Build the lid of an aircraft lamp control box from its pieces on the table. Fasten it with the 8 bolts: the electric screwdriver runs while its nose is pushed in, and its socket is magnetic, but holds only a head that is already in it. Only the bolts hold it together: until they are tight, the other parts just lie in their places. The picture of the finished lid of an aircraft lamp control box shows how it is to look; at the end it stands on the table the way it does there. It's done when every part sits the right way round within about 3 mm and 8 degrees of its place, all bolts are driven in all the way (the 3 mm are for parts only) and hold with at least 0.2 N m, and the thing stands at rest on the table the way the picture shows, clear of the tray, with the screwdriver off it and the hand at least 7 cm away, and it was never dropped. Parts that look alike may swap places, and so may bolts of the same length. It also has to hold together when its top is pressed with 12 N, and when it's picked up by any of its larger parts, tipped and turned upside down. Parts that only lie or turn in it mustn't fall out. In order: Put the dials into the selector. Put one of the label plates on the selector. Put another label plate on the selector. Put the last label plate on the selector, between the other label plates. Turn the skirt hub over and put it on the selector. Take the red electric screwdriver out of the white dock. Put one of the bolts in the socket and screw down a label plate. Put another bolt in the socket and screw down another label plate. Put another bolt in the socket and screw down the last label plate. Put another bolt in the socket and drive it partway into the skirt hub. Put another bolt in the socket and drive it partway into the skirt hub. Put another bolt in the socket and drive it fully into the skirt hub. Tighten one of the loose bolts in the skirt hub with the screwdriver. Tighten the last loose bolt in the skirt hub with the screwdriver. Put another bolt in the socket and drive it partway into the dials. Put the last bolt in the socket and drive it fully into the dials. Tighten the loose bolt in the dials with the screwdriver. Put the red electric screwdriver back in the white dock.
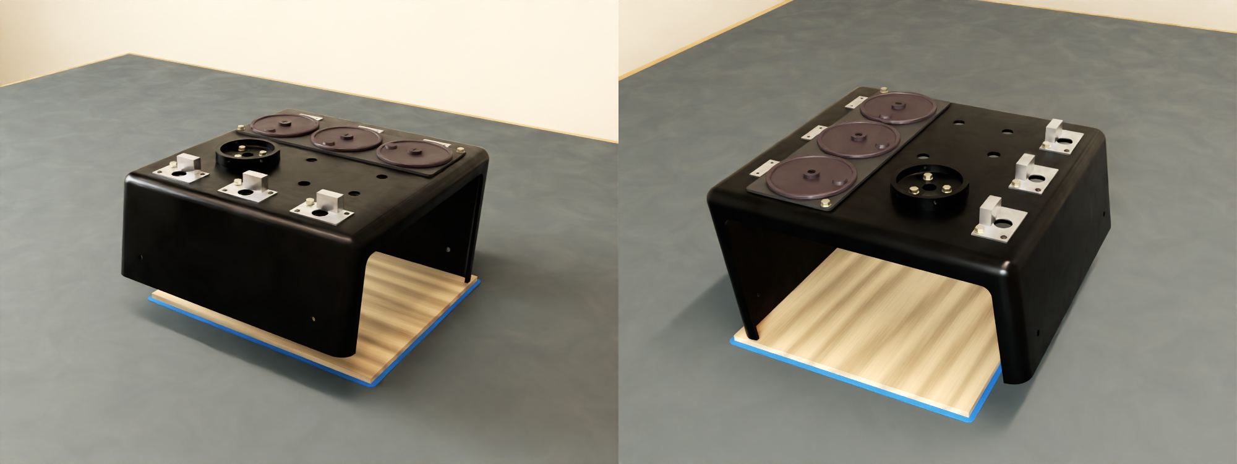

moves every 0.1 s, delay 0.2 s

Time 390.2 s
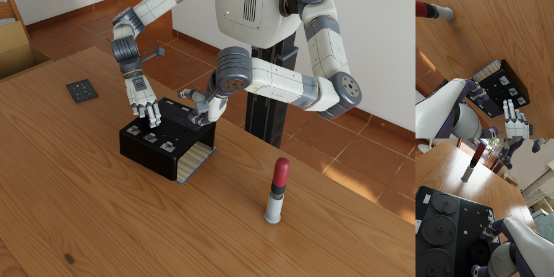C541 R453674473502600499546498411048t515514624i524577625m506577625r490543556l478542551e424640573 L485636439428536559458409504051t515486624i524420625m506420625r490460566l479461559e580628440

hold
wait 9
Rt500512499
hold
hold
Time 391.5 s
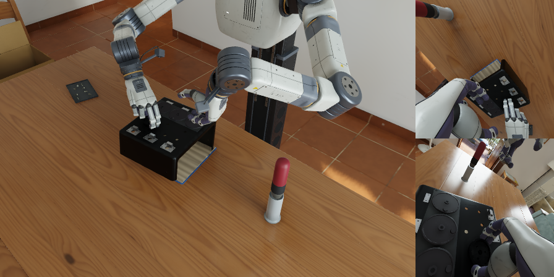C541 R453674473502600499546498411048t515514624i524577625m506577625r490543556l478542551e424640573 L485636439428536559458409504051t515486624i524420625m506420625r490460566l479461559e580628440

Rt501513499
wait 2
Ri499493499
R500500500501500500500
hold
R500501500
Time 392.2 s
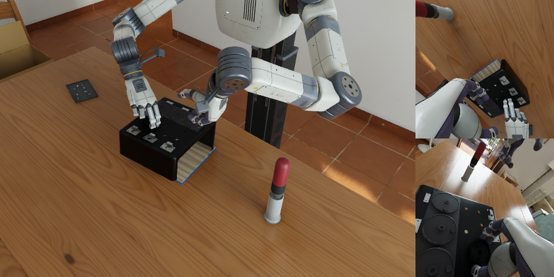C541 R453674473502600500546499411048t515514625i524577625m506577625r490543556l478542551e424640573 L485636439428536559458409504051t515486624i524420625m506420625r490460566l479461559e580628440

hold
R500502500
R500502500
R500502500
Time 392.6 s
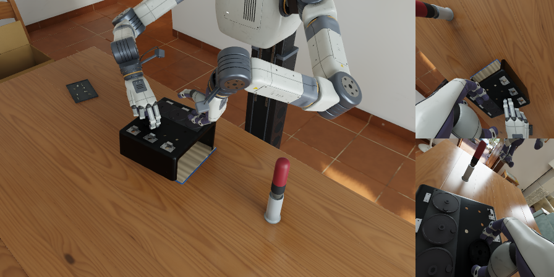C541 R453675473502600500546499411048t515514625i524577625m506577625r490543556l478542551e424640573 L485636439428536559458409504051t515486624i524420625m506420625r490460566l479461559e580628440

R500502500
R500502500t502513499
R500502501
R500500500
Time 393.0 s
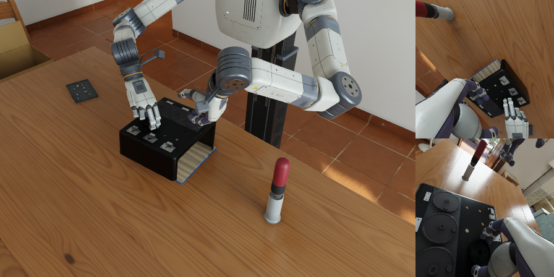C541 R453676473502600500546499411048t515514625i524577625m506577625r490543556l478542551e425641573 L485636439428536559458409504051t515486624i524420625m506420625r490460566l479461559e580628440

hold
R500500500
hold
hold
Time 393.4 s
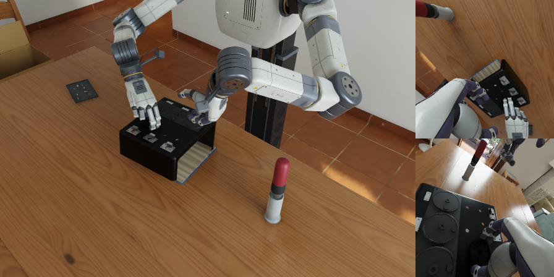C541 R453676474502600500546499411048t515514625i524577625m506577625r490543556l478542551e425641573 L485636439428536559458409504051t515486624i524420625m506420625r490460566l479461559e580628440

hold
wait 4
R500500499
hold
R501500499
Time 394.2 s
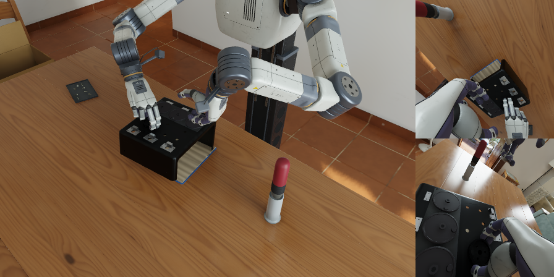C541 R453676473502600500546499411048t516514625i524577625m506577625r490543556l478542551e425641573 L485636439428536559458409504051t515486624i524420625m506420625r490460566l479461559e580628440

Rt500508499i499496499m500497499
Rt500501500i500499500m500499500
Rt500498500i500502500m500502500
hold
Rt500499500m500502500
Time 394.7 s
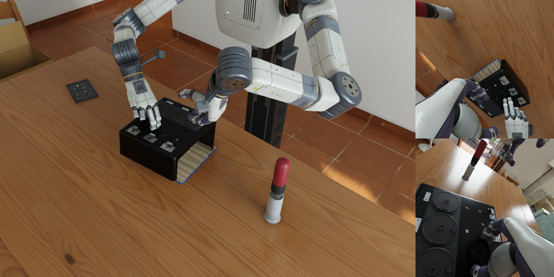C541 R453676473502600500546499411049t515513625i524578625m506577625r490543556l478542551e425641572 L485636439428536559458409504051t515486624i524420625m506420625r490460566l479461559e580628440

Rt500498500i500503500m500503500
Rt500499500m500503500r500498504l500499503
Rr500499505l500499504
Rt500495500i500507500m500507500r500498506l500499504
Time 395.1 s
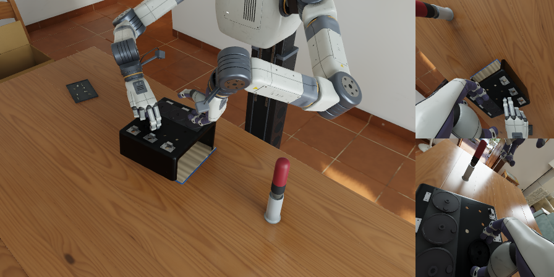C541 R453676473502600500546499411053t515511625i524580625m506580625r490543556l479542551e425641572 L485636439428536559458409504051t515486624i524420625m506420625r490460566l479461559e580628440

Rr500499505l500499505
Rr500499505l500499504
Rl500499504
R500499500
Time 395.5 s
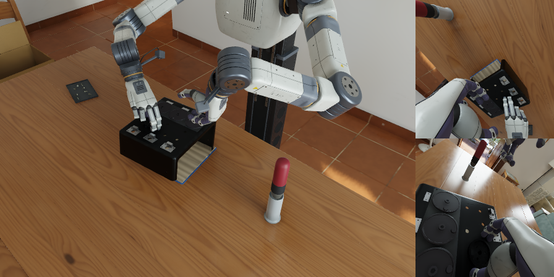C541 R453676473502600500546499411064t515507625i524587625m506586625r490541562l479540556e425641572 L485636439428536559458409504051t515486624i524420625m506420625r490460566l479461559e580628440

R499496500
R499492500
R500489500
R501487500
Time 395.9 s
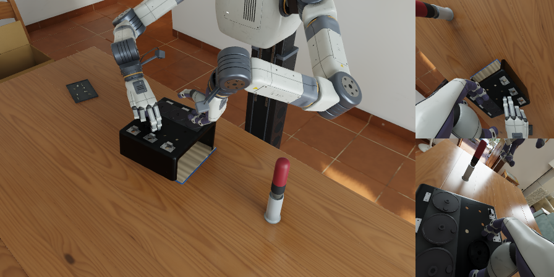C541 R453675473502600500546499411067t515506625i524588625m506588625r490540566l479539559e425640572 L485636439428536559458409504051t515486624i524420625m506420625r490460566l479461559e580628440

R501485500
R500487500
R500493500
R500498500
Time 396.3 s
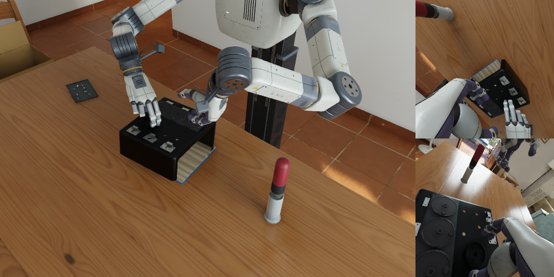C541 R453670473502600500546499411067t515506625i524588625m506588625r490540566l479539560e424639572 L485636439428536559458409504051t515486624i524420625m506420625r490460566l479461559e580628440

hold
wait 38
R500495500
R500481500
R500474500
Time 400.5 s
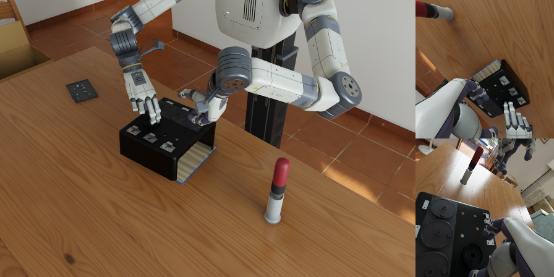C541 R453668473502600500546499411067t515506625i524588625m506588625r490540566l479539560e423638571 L485636439428536559458409504051t515486624i524420625m506420625r490460566l479461559e580628440

R500482500
hold
hold
R499500500
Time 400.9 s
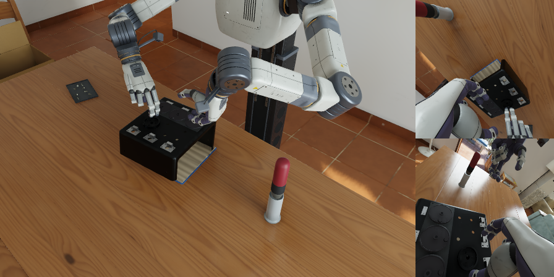C541 R453661473502600500546499411067t515506625i524588625m506588625r490540566l479539560e422635570 L485636439428536559458409504051t515486624i524420625m506420625r490460566l479461559e580628440

hold
hold
B500496500
R500500500 B499485500
B499469500
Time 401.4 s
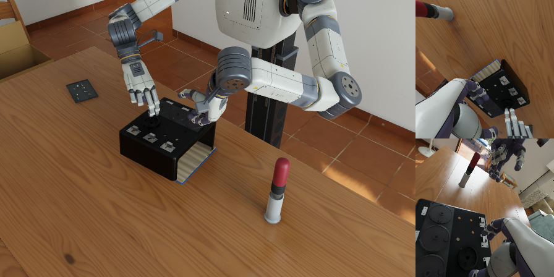C541 R453661473502600500546499411067t515506625i524588625m506588625r490540566l479539560e422635570 L485636439428536559458409504051t515486624i524420625m506420625r490460566l479461559e580628440

B500455500
B500446500
B500444500
B500448500
